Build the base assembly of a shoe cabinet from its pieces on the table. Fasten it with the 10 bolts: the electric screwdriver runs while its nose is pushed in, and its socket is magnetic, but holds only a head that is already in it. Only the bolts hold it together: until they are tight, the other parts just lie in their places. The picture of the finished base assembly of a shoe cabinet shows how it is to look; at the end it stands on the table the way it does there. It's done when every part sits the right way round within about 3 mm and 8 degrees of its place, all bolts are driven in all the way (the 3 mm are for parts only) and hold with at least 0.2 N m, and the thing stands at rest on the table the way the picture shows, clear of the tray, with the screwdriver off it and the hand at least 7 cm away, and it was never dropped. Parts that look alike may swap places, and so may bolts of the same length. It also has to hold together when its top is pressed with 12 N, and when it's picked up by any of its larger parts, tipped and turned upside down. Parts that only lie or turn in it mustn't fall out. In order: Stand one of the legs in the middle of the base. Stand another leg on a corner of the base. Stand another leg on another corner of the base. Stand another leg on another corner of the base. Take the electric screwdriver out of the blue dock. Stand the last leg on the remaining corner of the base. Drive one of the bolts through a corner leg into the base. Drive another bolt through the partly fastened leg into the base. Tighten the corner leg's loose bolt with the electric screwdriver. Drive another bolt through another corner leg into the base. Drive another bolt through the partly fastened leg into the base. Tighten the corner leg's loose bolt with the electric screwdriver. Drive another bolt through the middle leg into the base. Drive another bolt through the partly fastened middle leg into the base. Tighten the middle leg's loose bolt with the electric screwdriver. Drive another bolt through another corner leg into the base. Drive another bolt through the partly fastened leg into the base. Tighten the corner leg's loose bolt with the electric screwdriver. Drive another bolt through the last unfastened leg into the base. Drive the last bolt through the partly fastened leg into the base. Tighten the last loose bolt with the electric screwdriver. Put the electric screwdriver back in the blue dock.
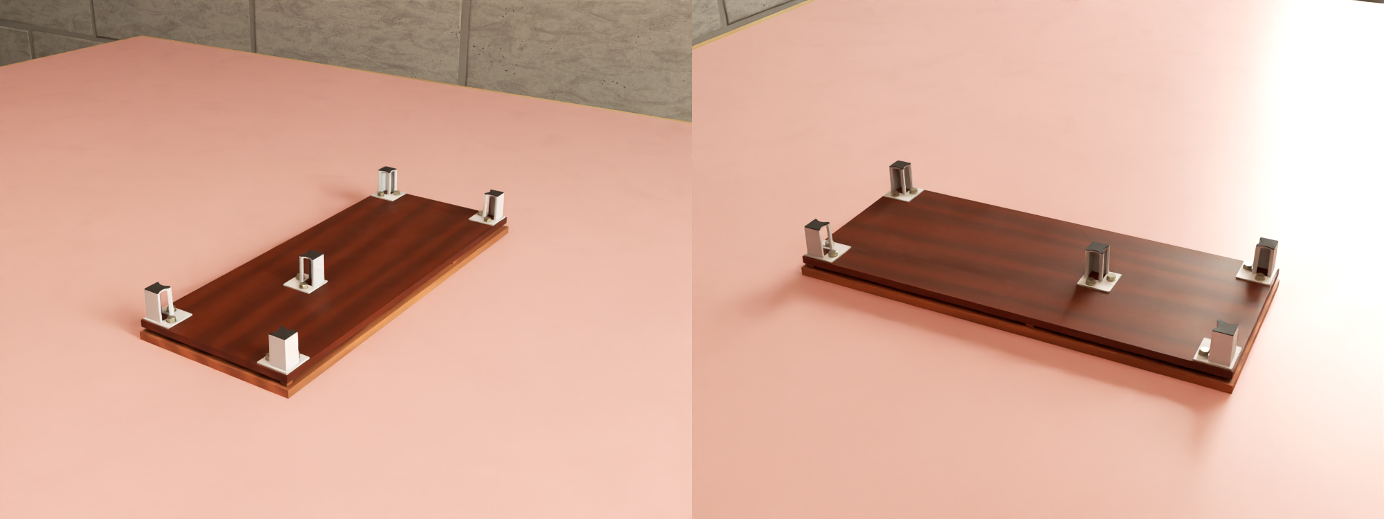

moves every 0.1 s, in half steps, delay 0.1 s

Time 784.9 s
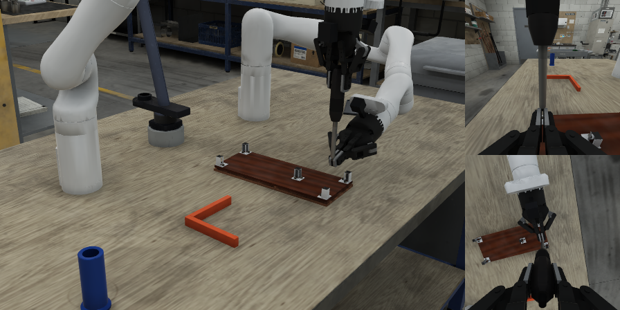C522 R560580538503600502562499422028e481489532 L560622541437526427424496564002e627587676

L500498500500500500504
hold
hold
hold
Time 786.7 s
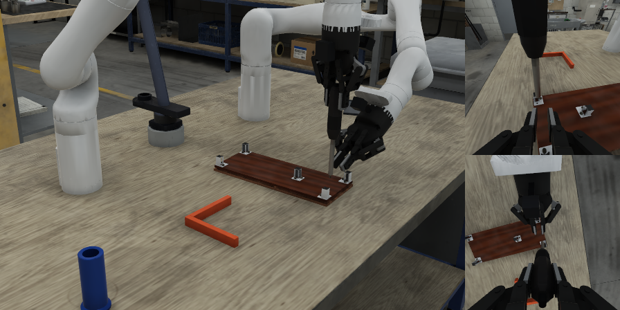C522 R558591532504600502562499422028e481489528 L563626543438561451436497577016e622549653

R496522495 L496530488516510482500
R497514497 L494528492
R502508499 L495520497
R499506498 L496514498
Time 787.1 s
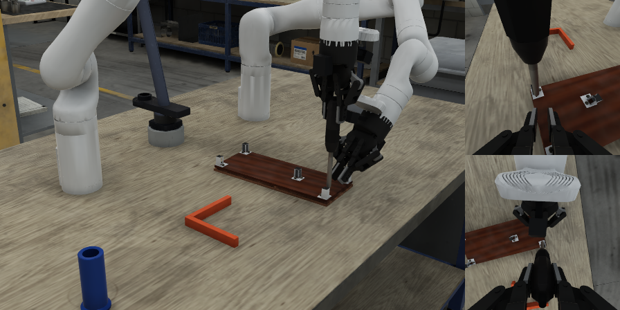C522 R557595531504600502562499422028e481490527 L562632541442572461441496580016e619545644

R500502500
R500500500
hold
hold
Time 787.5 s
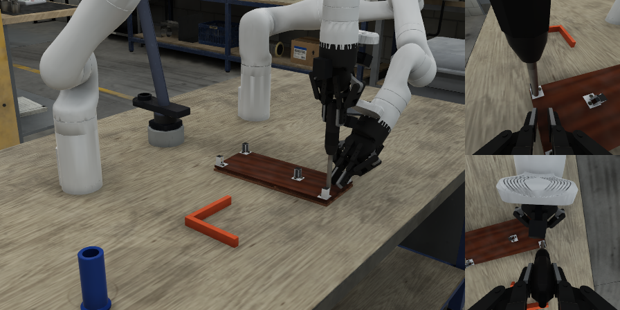C522 R557596530504600502562499422028e481490527 L562633541442572461441496580016e619545644

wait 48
R499500498 L500502500
R499504498 L500506500
R497504497 L500510500
R500502497 L500508500
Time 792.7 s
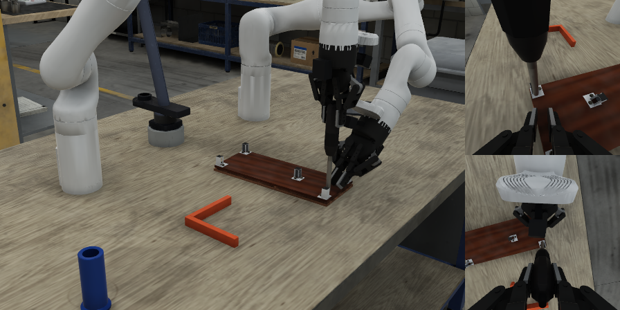C522 R557597530504600502562499422028e481490527 L562635541442572461441496580016e619546644

R500500497 L500506500
R500500500
R500502500
hold
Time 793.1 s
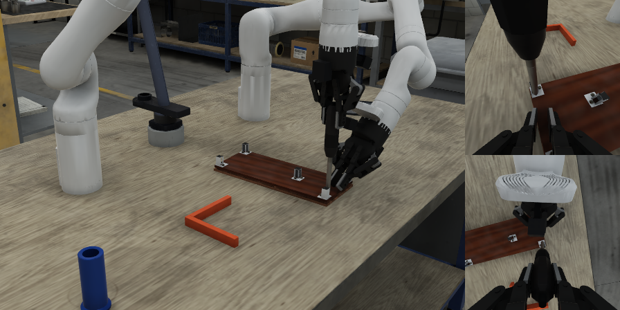C522 R557598530504600502562499422028e481490527 L562635541442572461441496580016e619546644

R500500500
R500500500
R498502501
hold
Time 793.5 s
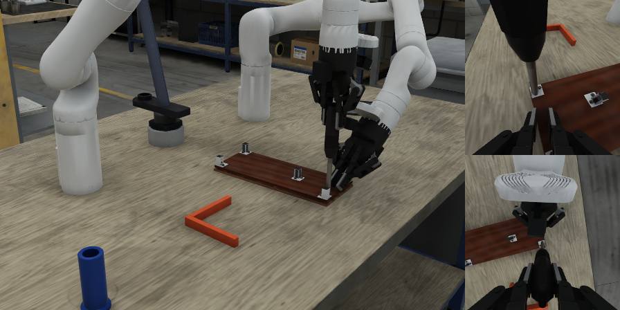C522 R557598530504600502562499422028e481490527 L562635541442572461441496580016e619546644

R500500500
hold
hold
R500500500
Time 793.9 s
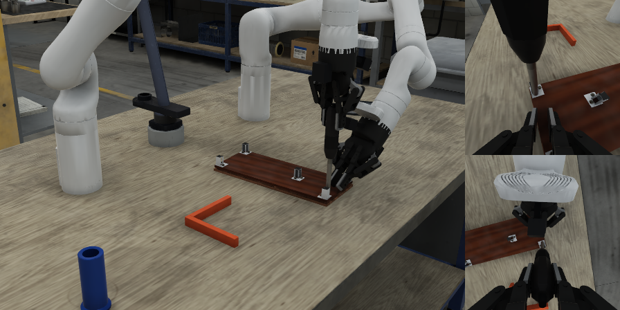C522 R557598530504600502562499422028e481490527 L562635541442572461441496580016e619546644

hold
Le492488491
hold
hold
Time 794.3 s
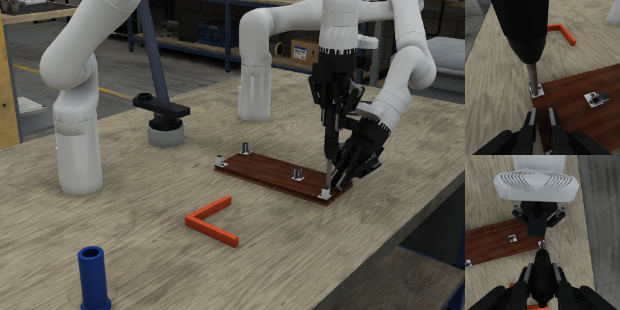C522 R557599530504600502562499422028e482491527 L562635541442572461441496580016e619546643

hold
hold
hold
hold
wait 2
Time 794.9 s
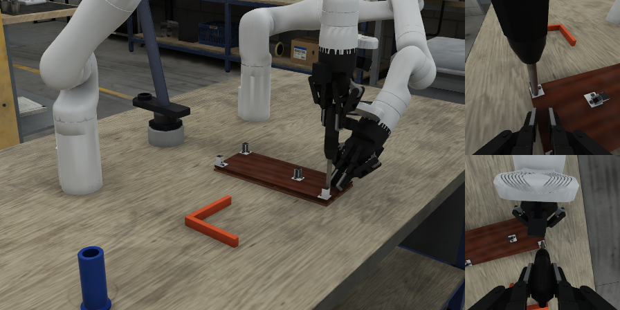C522 R557599530504600502562499422028e482491527 L562635541442572461441496580016e619545643

hold
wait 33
R500500500
hold
hold
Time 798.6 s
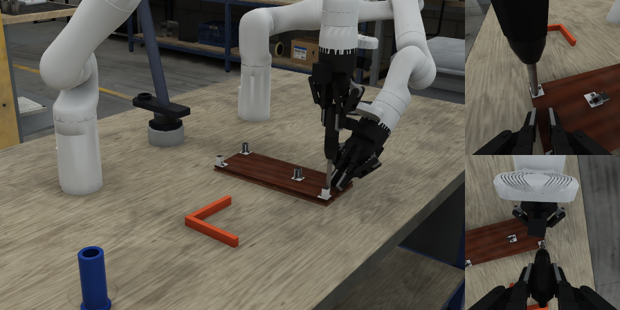C522 R557599530504600502562499422028e482491527 L562635541442572461441496580016e619545643

R500500500
R501500502
R498500501
hold
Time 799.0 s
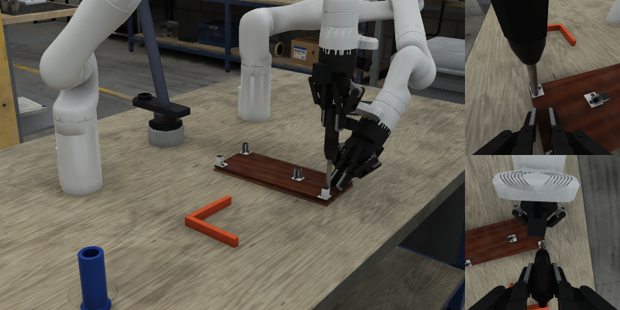C522 R557599530503600501562499422028e482491527 L562635541442572461441496580016e619545643

R499500498
R500500497
R503500497
hold
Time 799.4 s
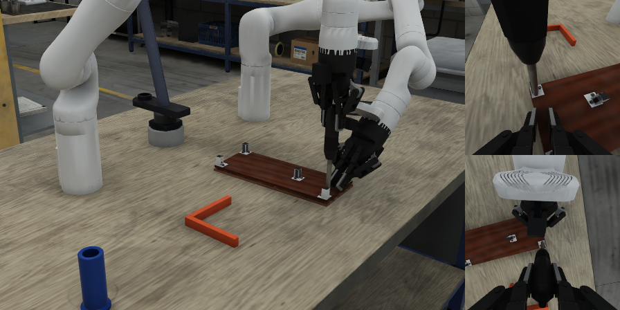C522 R557599530503600502562499422028e482491527 L562635541442572461441496580016e619545643

R503500503
R501500504
R498500504
R496500501
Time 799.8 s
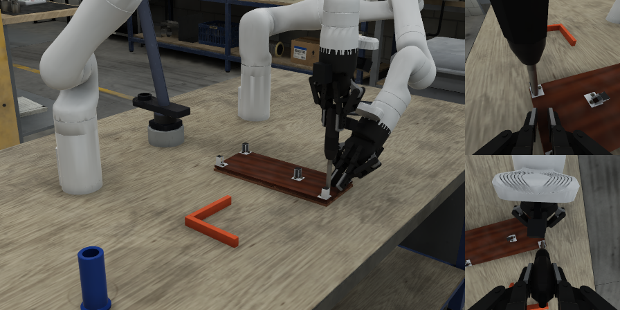C522 R557599530503600501562499422028e482491527 L562635541442572461441496580016e619545643

R497500500
R502502499
hold
hold
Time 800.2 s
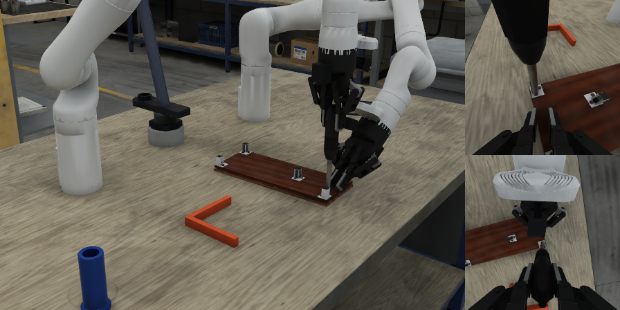C522 R557599530503600502562499422028e482491527 L562635541442572461441496580016e619545643

hold
hold
hold
R500504500
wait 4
R500506500
R500510500
R500512500
hold
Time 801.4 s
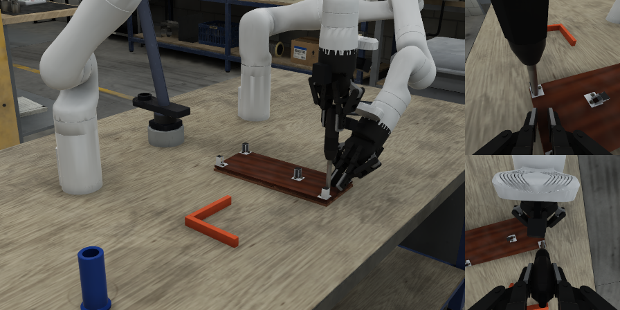C522 R557599530503600502562499422028e482491527 L562635541442572461441496580016e619545643

hold
R500510500
hold
hold
